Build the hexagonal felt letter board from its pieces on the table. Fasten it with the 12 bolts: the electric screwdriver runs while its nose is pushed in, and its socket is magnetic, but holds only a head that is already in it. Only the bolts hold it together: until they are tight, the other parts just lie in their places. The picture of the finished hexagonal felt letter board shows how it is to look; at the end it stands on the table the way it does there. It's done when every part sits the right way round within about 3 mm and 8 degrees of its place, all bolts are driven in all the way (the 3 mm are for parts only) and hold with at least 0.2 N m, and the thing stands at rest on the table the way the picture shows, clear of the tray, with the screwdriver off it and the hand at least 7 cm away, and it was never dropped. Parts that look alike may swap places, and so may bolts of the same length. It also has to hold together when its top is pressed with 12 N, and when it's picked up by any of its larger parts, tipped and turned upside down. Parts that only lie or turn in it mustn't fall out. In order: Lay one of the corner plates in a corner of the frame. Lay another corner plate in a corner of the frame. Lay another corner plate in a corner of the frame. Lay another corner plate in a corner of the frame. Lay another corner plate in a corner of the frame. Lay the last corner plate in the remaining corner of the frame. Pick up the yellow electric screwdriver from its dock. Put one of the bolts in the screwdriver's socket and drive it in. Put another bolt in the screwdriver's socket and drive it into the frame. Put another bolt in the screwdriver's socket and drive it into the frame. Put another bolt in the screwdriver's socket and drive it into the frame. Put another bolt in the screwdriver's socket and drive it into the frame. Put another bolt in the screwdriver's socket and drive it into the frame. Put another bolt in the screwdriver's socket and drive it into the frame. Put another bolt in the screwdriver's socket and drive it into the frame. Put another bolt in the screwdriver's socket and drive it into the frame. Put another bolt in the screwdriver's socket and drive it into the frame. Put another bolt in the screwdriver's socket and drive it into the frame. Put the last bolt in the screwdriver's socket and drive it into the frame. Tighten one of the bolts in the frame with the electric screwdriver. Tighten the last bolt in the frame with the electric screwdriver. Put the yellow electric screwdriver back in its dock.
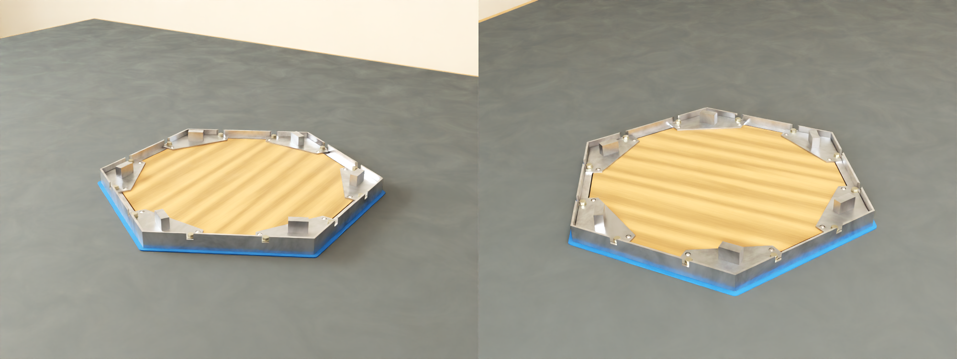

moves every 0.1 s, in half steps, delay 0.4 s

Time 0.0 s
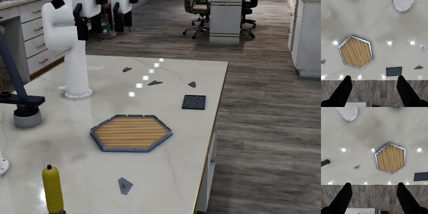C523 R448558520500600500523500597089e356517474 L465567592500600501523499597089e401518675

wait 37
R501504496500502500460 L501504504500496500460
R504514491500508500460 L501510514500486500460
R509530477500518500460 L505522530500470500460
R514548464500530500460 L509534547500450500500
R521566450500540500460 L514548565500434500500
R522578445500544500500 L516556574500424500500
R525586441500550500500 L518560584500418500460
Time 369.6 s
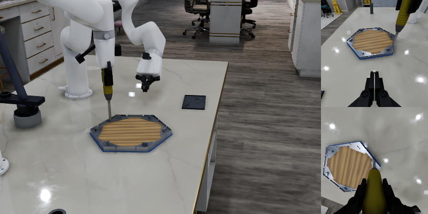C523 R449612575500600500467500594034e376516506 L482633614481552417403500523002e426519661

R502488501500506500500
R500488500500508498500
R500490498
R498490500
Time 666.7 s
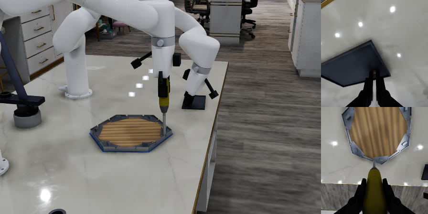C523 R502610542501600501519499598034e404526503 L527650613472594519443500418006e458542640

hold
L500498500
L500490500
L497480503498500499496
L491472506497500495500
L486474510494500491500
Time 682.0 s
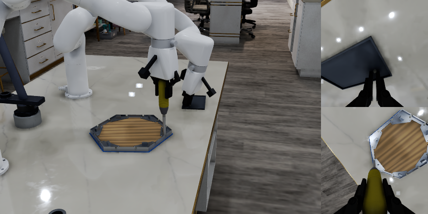C523 R501611542500600502424499565034e399529521 L526650614478596515442500419006e455538642

hold
hold
hold
hold
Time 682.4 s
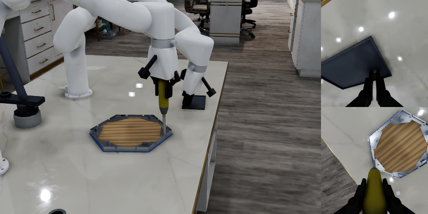C523 R501611542500600502424499565034e399529521 L526650614478596515442500419006e455538642

hold
hold
hold
hold
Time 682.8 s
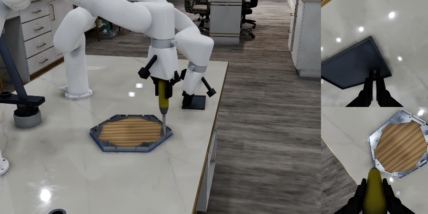C523 R501611542500600502424499565034e399529521 L526650614478596515442500419006e455538642

hold
hold
hold
hold
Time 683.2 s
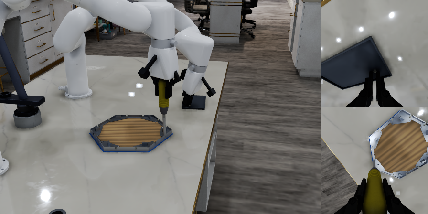C523 R501611542500600502424499565034e399529521 L526650614478596515442500419006e455538642

hold
hold
hold
hold
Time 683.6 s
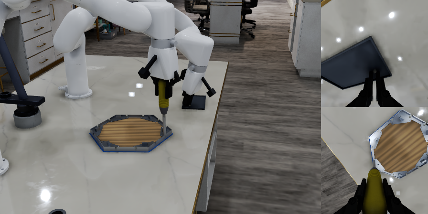C523 R501611542500600502424499565034e399529521 L526650614478596515442500419006e455538642

hold
hold
L498502500500500502495
R500492500
R500488500 L498504500500500500500
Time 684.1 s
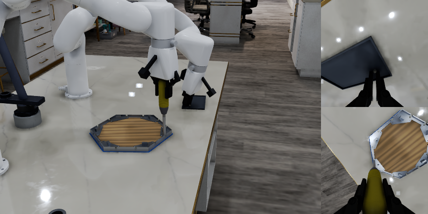C523 R501611542500600502424499565034e399529521 L526650614478596515442500419006e455538642

R500474500
R499466502500498500500
R496456507502480500500
R493454514500456500500
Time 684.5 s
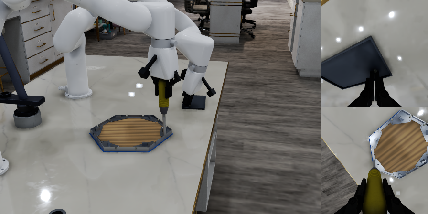C523 R501611542500600501424499565034e399529521 L526650614477596515442499419003e455538642

R487462524500428500500
R482478529500408500500
R482486529500398498500
R482486529500396498500
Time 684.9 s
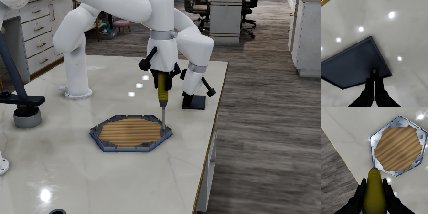C523 R501602543500600501415499552034e398527519 L526650614478596515442500419002e455538642

R482486527500396500500
R479488526500394500500
R478486528500392500500e488492495
R480484528501392498500
